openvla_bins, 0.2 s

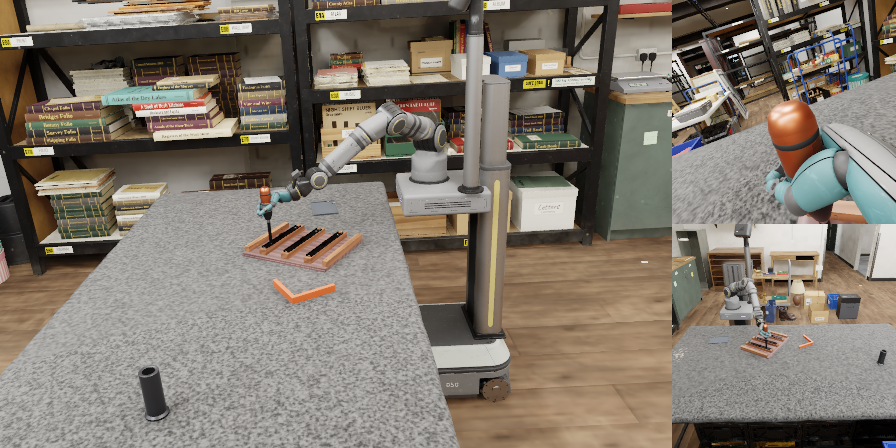R -239 -34 1775, -45 72 -53, -84 -13 53, 0, tips 13 33 102, 17 39 103, 3 35 101. Base. Camera 743, -6 -93 -36

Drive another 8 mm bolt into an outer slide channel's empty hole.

128 128 128 128 128 128 0 128 128 128 128 128 128 128 128 128 128 128 128
